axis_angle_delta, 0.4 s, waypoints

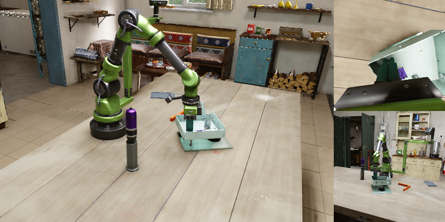R 371 37 839, 4 1 -100, -34 94 0, 6. Camera 668 -895 1361, -36 84 -41, 91 41 4

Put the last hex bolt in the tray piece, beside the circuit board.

position: 0.1 0.0 -0.2; rotation: -0.44 0.82 -0.37 0.1; gripper: 0.0
